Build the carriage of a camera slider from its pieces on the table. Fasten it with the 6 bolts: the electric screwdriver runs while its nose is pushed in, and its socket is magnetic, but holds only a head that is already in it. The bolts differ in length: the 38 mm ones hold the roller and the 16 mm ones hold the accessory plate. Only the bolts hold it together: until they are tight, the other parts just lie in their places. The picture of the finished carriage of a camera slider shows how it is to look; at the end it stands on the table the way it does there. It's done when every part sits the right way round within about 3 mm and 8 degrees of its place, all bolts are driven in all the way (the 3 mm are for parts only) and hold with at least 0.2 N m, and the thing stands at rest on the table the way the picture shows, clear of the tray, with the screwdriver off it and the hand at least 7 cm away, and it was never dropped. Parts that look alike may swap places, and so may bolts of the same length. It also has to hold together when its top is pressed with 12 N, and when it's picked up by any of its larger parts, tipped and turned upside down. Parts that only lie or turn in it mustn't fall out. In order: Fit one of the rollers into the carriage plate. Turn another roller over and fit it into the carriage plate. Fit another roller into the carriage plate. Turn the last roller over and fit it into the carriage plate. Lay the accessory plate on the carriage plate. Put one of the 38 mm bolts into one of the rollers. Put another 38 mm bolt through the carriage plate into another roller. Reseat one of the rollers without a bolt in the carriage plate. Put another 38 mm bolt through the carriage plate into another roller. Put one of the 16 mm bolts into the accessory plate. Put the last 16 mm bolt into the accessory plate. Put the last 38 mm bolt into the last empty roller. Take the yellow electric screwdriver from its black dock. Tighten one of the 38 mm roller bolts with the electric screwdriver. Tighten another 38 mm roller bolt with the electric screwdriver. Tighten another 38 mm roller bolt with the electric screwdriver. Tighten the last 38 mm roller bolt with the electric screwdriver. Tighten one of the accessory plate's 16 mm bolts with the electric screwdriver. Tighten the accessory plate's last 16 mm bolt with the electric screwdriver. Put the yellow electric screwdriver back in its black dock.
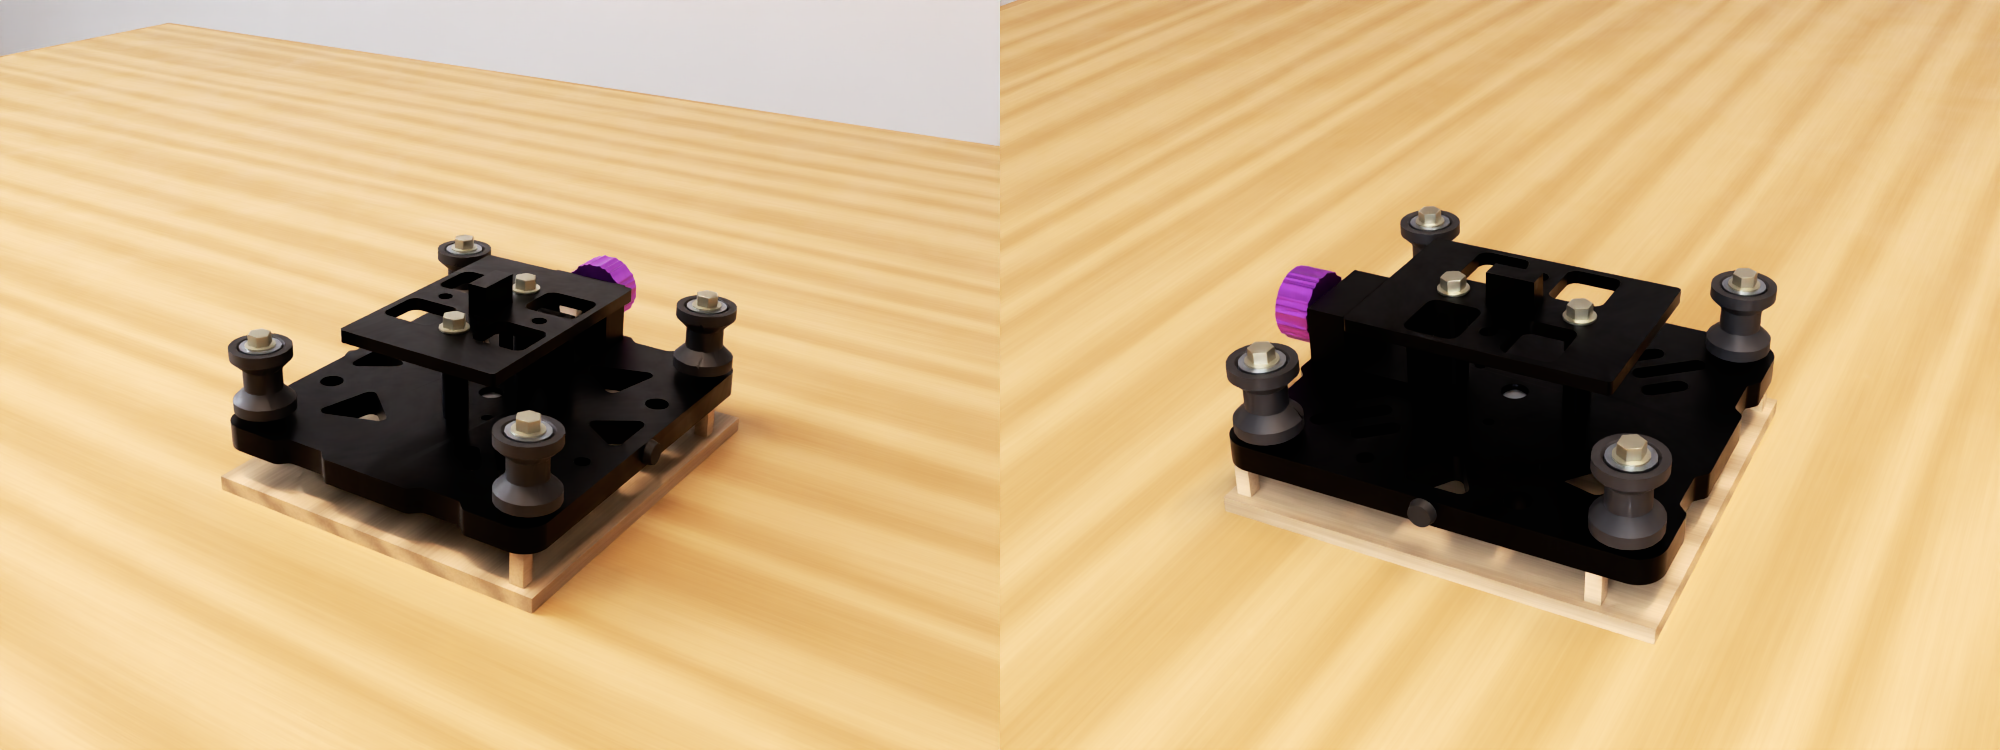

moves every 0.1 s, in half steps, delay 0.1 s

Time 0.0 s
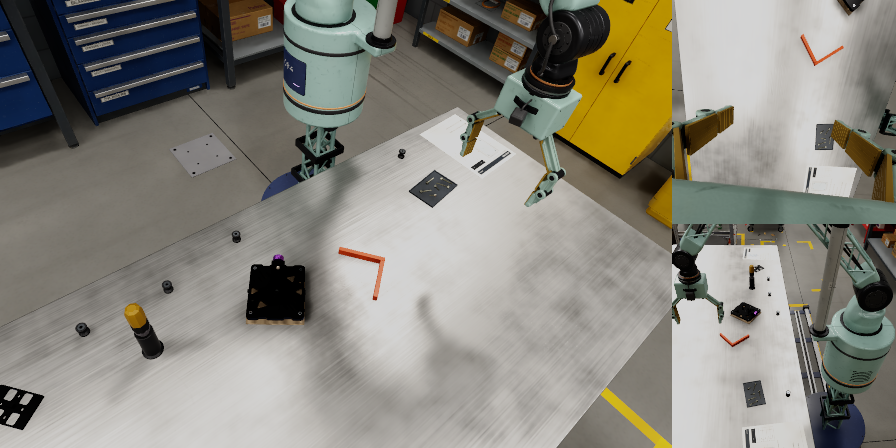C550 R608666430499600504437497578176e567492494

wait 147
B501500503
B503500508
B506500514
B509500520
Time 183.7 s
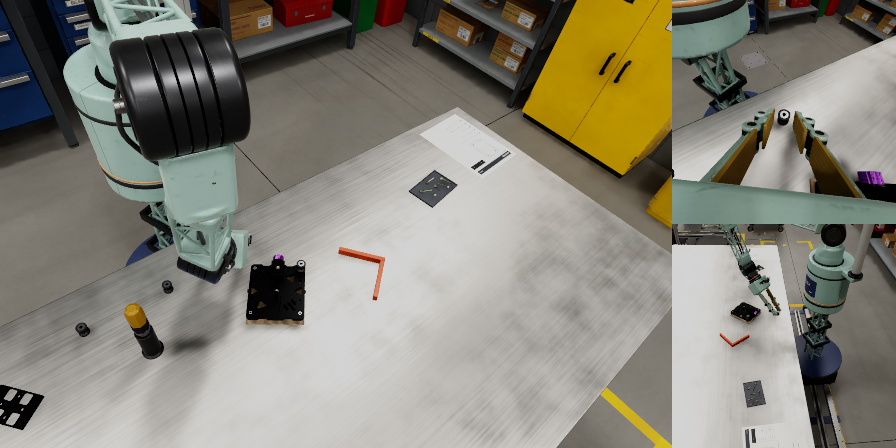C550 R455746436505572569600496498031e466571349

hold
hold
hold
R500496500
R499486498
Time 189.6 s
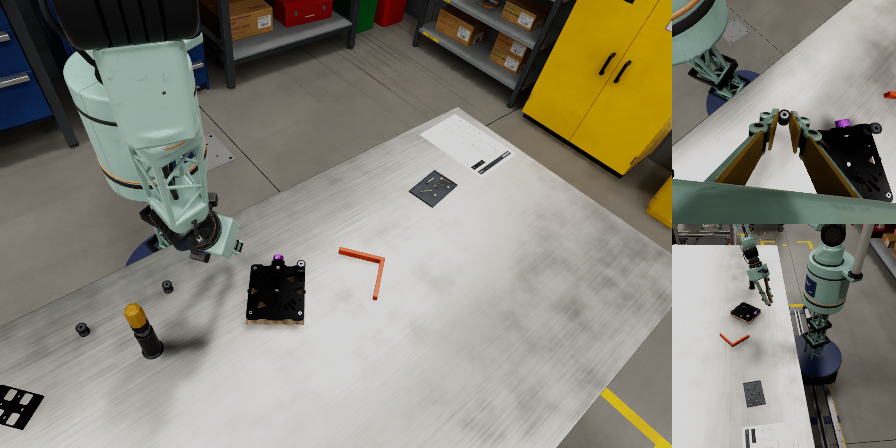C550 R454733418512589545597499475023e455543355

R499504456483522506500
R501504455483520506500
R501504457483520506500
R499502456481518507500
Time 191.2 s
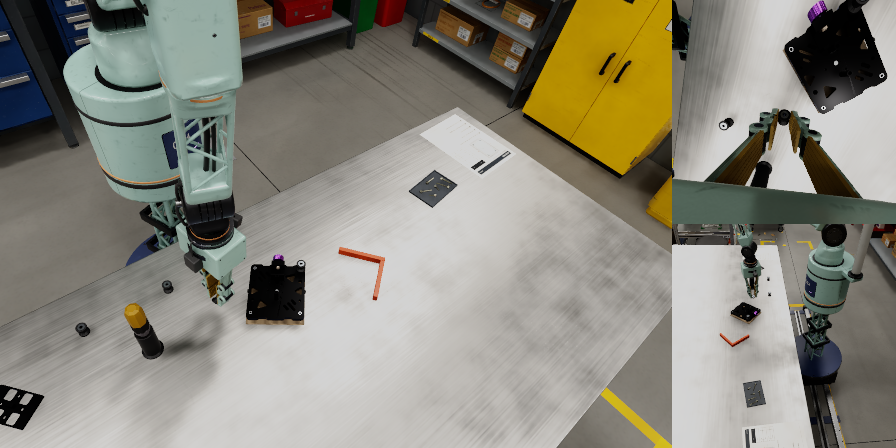C550 R453734384495600497579503439023e468533366

R498500460481510518500
R499502458480510520500
R500504453479508523500
R499504451474506527500
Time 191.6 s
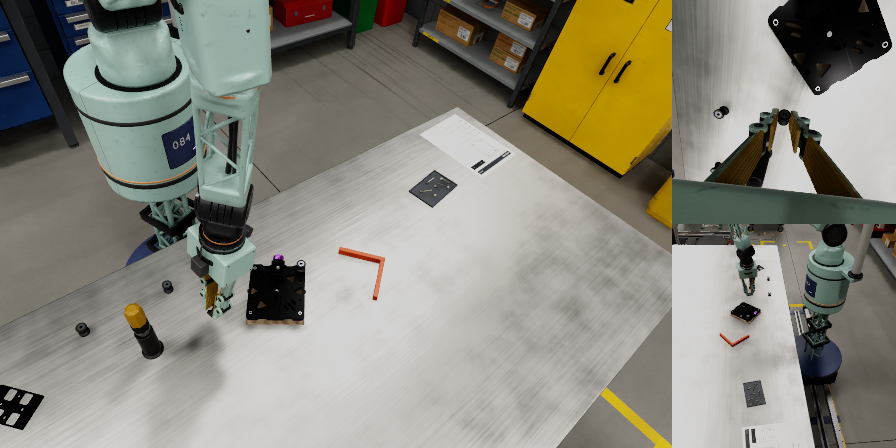C550 R452734375484598488574504433023e475534370

R500504447471506530500
R499504445469506531500
R499504445467506531500
R498504443464504528500
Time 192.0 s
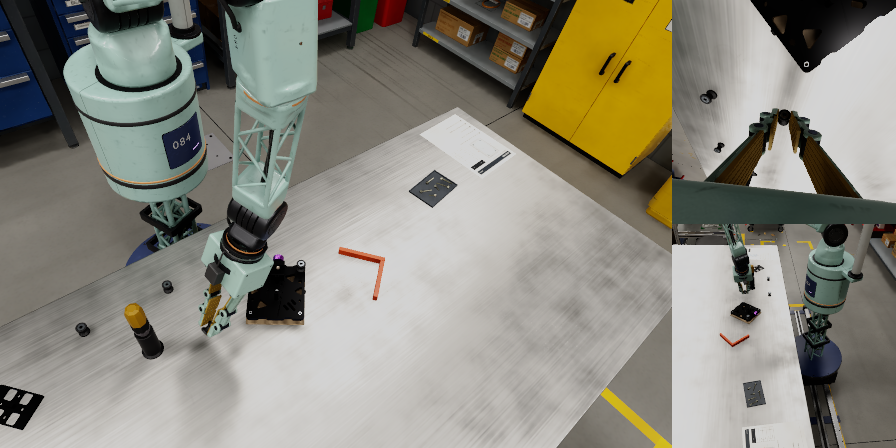C550 R452734365466590474570505428023e488540375

R500506442464504528500
R500512442467504525500
R501522451472502521500
R502530470
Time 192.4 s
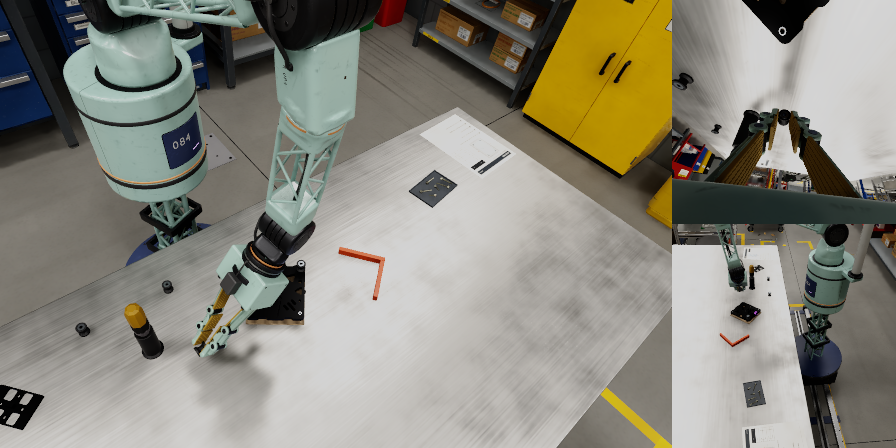C550 R451736354449576458565502424023e501554379

R504530488489496504500
hold
R502506499
hold
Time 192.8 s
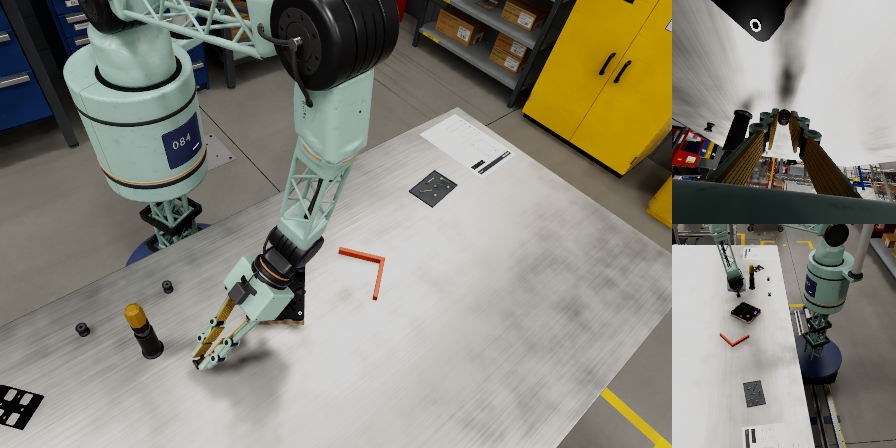C550 R451741350445569452566499425023e506565379

hold
hold
hold
hold
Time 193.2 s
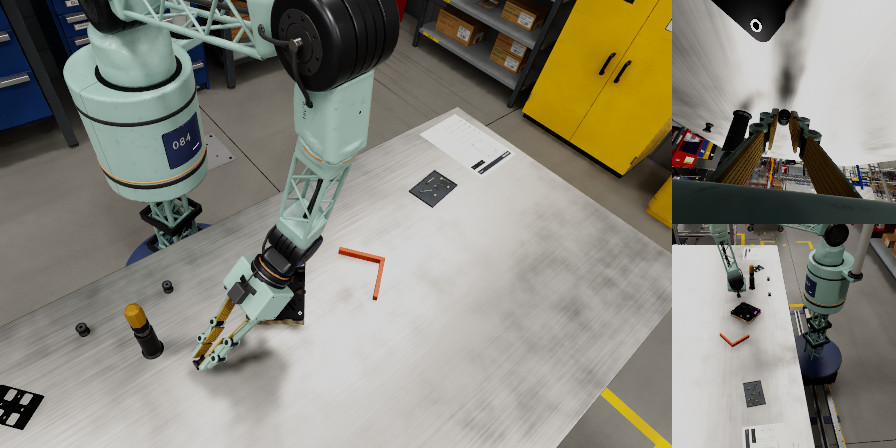C550 R451741350446569452566499425023e506565379

R500504500
R499508498
R501510497
R501510497
